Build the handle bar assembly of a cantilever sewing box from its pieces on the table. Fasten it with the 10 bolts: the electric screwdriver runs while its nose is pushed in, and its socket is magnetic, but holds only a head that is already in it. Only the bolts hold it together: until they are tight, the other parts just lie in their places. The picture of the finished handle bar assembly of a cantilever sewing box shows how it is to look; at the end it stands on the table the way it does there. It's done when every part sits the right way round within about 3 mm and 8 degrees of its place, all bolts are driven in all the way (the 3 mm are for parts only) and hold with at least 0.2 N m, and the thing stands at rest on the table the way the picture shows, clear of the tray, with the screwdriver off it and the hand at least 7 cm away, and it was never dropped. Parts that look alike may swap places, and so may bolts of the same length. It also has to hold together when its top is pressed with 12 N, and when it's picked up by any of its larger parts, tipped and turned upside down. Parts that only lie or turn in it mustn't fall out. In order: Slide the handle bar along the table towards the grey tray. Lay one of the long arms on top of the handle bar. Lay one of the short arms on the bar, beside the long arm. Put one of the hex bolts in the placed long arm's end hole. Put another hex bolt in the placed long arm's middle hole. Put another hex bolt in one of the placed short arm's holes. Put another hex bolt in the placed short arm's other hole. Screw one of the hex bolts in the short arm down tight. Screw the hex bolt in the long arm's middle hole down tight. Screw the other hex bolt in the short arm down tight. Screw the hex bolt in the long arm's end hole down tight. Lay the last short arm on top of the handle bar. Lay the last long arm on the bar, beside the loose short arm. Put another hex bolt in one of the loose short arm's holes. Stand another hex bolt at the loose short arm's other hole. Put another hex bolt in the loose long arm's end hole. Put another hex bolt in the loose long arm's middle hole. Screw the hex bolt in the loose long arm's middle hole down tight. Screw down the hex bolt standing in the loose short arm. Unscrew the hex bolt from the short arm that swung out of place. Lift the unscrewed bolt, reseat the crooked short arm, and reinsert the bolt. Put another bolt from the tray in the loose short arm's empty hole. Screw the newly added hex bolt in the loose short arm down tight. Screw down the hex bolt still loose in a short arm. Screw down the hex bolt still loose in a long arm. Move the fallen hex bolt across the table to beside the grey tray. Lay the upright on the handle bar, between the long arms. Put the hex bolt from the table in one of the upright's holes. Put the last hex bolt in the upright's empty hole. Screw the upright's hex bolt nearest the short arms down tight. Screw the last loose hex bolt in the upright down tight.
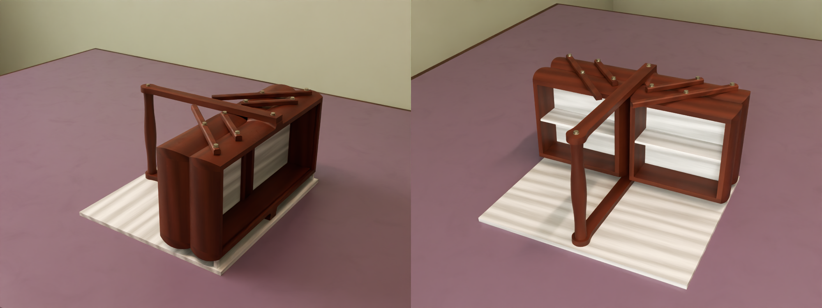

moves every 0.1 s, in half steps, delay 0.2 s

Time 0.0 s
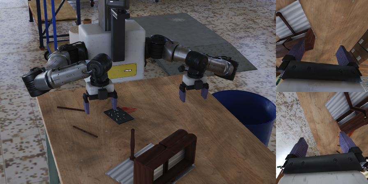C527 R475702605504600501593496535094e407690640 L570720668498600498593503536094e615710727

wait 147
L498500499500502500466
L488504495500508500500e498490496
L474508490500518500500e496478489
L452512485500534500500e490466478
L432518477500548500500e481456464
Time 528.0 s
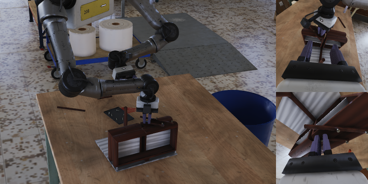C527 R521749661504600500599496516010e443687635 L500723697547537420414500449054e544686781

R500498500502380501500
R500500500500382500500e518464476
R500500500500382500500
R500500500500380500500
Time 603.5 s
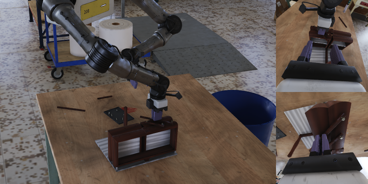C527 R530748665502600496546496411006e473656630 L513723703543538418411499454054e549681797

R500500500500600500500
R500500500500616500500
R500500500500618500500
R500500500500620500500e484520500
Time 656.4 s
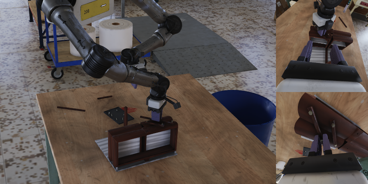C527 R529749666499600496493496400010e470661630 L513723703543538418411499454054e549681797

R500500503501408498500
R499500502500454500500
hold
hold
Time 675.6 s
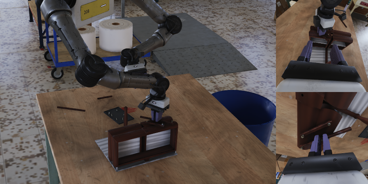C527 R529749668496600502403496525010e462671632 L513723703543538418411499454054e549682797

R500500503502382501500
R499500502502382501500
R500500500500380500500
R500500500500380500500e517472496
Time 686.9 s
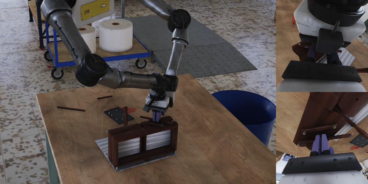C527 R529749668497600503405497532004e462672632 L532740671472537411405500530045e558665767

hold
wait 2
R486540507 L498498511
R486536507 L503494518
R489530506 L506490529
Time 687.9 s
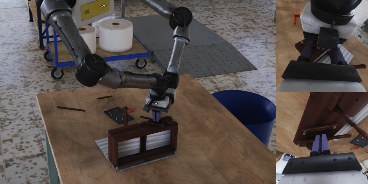C527 R529749668497600503405496531004e462672632 L534737679472537411404500530054e561662775

R498504506 L511482539
R499500504 L509488529
R499496504 L506494521
L501496511
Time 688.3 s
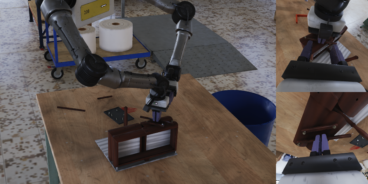C527 R529749669497600502405496531011e462672632 L537732687472537411404500530054e565658783

L502498501
hold
hold
hold
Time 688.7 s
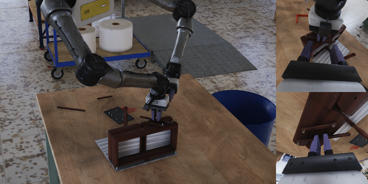C527 R529748669497600502405496532012e462671632 L537732688472537411405500530054e565657784

R500500500
hold
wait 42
R500492500 L495498506500494500500
R499480502500500500505 L488492516500488500500
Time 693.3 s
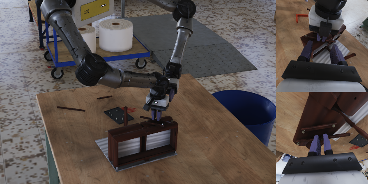C527 R529748669497600502405496531012e462671632 L537732688473537411404500529054e565657784

R500480500500494500500 L484492521499484502500
R502488494500484500500 L487490521499482502500e464560580
R505494491500478500500 L486486519499484502500e469546566
R504496493502476501500 L487486521500486500500
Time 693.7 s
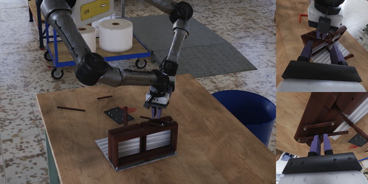C527 R529744668497600502403496524015e462670630 L534730693483537408402499517054e560667798

R505494494500476500500 L487488518498484499500
R505494491500476500500 L488490516500482500500
R508496485500456500500e511480494 L476486521500472500500
R511500475500426500500 L458482530500458500500
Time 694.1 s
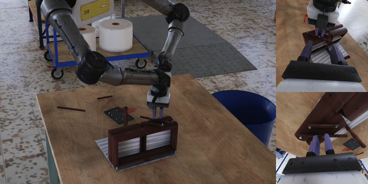C527 R529743666496600501400496504017e463668630 L531727697496537407400499504054e559667803

R515502471500412500500 L441484525500446500500
R512502471500414500500 L430488513500438500500
R511500475498424499500 L425490495500436500500
R509500478498438499500 L425490479500436500500e416602423
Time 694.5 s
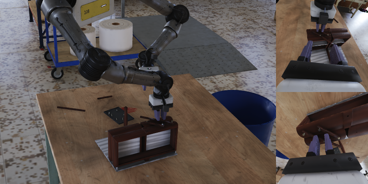C527 R532744659496600499417496445017e466663628 L518724701533537413407499464054e555674800

R508500485500456500500 L446492468500446500500
R505500488500472500500 L471494461500462500500
R504500495500486500500 L496496456500478500500
L510498453
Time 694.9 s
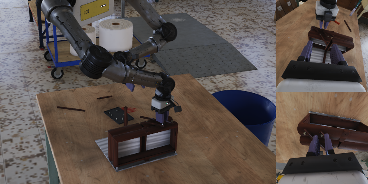C527 R534744656497600497435496424017e467661628 L508723695559538429423500436054e540691785

L513500461499496502500
L510498474
L503498487
hold
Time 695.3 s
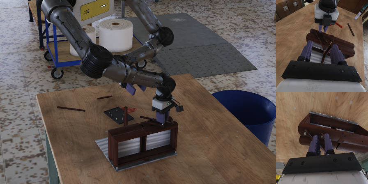C527 R534744655497600497437496423017e467661628 L510722686562538431426499432054e537692778

hold
L500500500
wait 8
R500500500500494500503
R500502500500462500500
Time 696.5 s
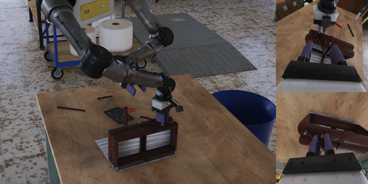C527 R534744655497600497437496422017e467661628 L510722686562538431426499433054e537692778

R501504498500430500500
R501506498500416500500e511486499
R500506500500412500495
R500504500500412500500
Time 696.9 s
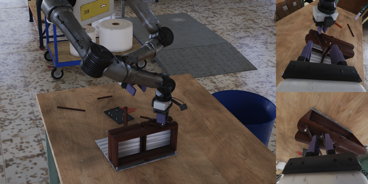C527 R534745654499600496483496402020e469659628 L510722686562538431426499433054e537692778

R500506500500418500492
R500510500500448500500
R502510501
R500508500
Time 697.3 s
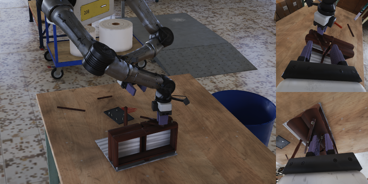C527 R535747654501600496531496405012e470658629 L510722686562538431426499433054e537692778

R500506500
hold
hold
hold
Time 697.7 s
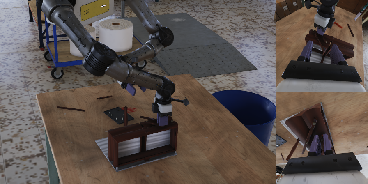C527 R535748654501600496530496405012e470659629 L510722686562538431426499433054e537692778

R501500498500500500487
hold
R500500500
hold
hold
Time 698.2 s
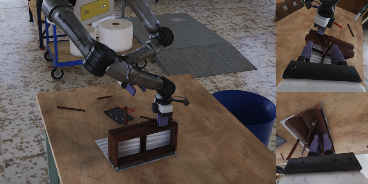C527 R535748654501600496530496405007e470659629 L510722686562538431426499433054e537692778

hold
hold
hold
hold
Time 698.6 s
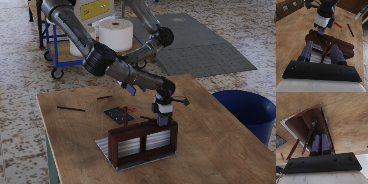C527 R535748654501600496530496405006e470659629 L510722686562538431426499433054e537692778

hold
hold
hold
hold
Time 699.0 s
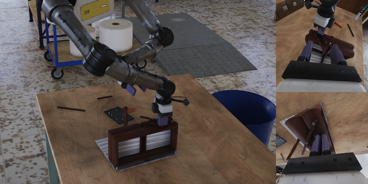C527 R535748654501600496530496405006e470659629 L510722686562538431426499433054e537692778

R500500500500518500500
R500500500500564500500
R500500500500602500500e493508502
R500500500500616500500
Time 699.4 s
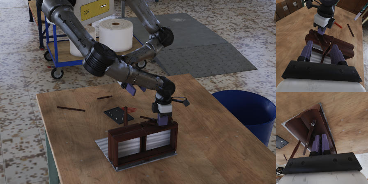C527 R535748654500600496509496401006e469660629 L510722686562538431426499433054e537692778

R500500500500618500500
R500500500500618500500
R501500498500616500500e490514502
R501500498501618498500
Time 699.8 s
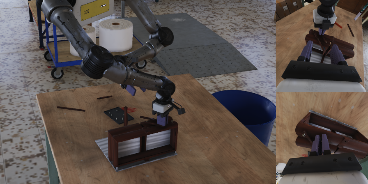C527 R534748655497600497429496430006e467664630 L510722686562538431426499433054e537692778

R501500498500618500500
R501500498500618500500
R501502498500618500500e490516505
R501502498500618500500
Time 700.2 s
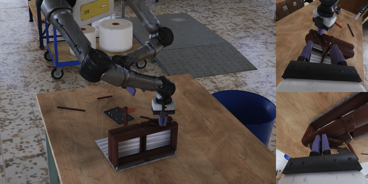C527 R535748657496600502402496521006e465668631 L510722686562538431426499433054e537692778

R498502499500618500500
R498502499498618499500
R498502499500618500500
R498500499500620500500e489520512
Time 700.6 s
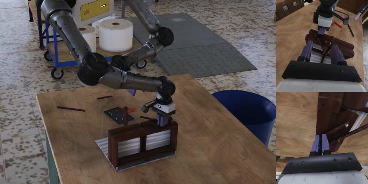C527 R536748658499600504445496583006e463672633 L510722686562538431426499433054e537692778

R500500500500618500500
R500500500500618500500
R497502500501618498500
R497502500500618500500e487522512
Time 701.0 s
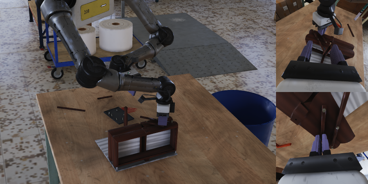C527 R538748657502600504541496591006e460677636 L510722686562538431426499433054e537691778

R497502500500618500500
R497502500500618500500
R497502500500618500500
R497502500500618500500e491524522
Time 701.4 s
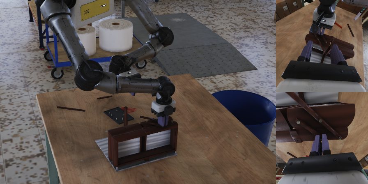C527 R538748655504600501593495536006e458682639 L510722686562538431426499433054e537692778

R497502500500618500500
R499502502499618502500
R500502500499618502500e493526529
R500502500500618500500
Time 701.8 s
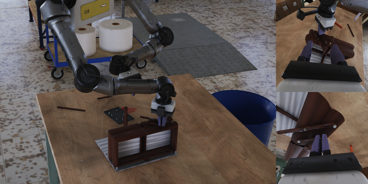C527 R537748654503600497581496441006e456688645 L510722686562538431426499433054e537691778

R498502499500582500514
R500502500500492500504
R500502500498416499500
R501502498498384499500
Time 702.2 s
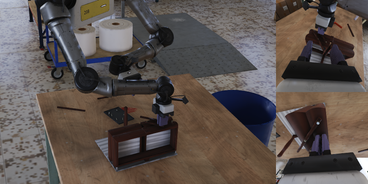C527 R536748654502600497562496422006e455691649 L510722686562538431426499433054e537692778

R501502498500380500500
R500498500500382500500
R500498500500384500500
R500500500500382500500e513470474
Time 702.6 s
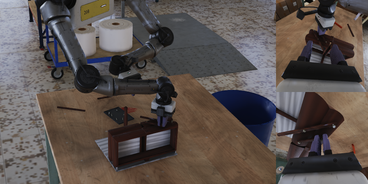C527 R537748654504600499599496487010e456686643 L510722686562538431426499433054e537692778

R502500501500382500500
R500498500500384500500
R499498502500384500500
R500500500500384500500
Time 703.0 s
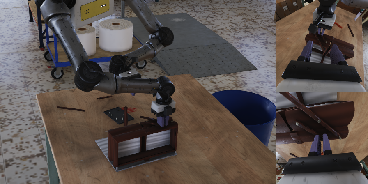C527 R538748657504600503565496576010e458681638 L510722686562538431426499433054e537692778

R501500498500382500500e516470482
R500498500500384500500
R500498500500384500500
R499500502500384503500
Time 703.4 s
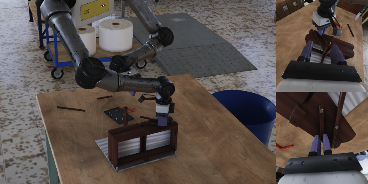C527 R537748658501600504483496598010e461675634 L510722686562538431426499433054e537691778

R500500500500382500500
R500500500500382500500
R500500500500384500500e515474489
R502500501500384500500
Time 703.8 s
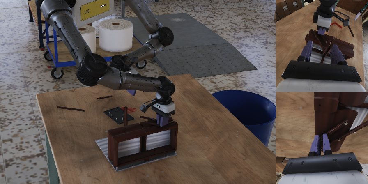C527 R535748658498600503419496558010e463671632 L510722686562538431426499433054e537692778

R502500501500382500500
R500500500500384500500
R500500500500384500500
R500498500500382500500
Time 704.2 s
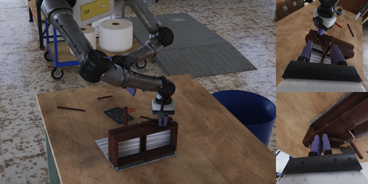C527 R534748656496600499406496465010e466666631 L510722686562538431426499433054e537692778

R500500500500382500500e512478495
R500500500500384500500
R500500500500384500490
R498500499500384500500
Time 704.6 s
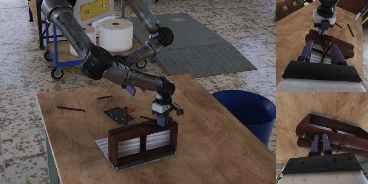C527 R534748655498600496468496406010e468662630 L510722686562538431426499433054e537692778

R498500499500402500500
R500500500500446500500
hold
R500500500500498500500
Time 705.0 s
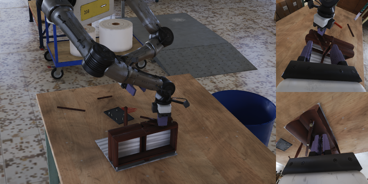C527 R535748654501600496523496403006e469660629 L510722686562538431426499433054e537692778

hold
hold
hold
hold
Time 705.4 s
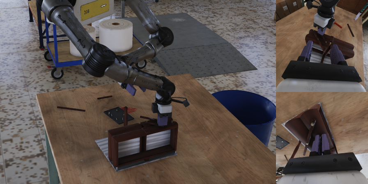C527 R535748654501600496524496403006e469660629 L510722686562538431426499433054e537692778

hold
hold
hold
hold
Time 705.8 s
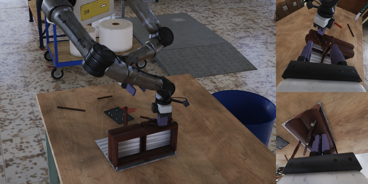C527 R535748654501600496524496403006e469660629 L510722686562538431426499433054e537692778

R500500500500526500500e503496500
R502498501500574500500
R502498501500606500500
R501500498500616500500
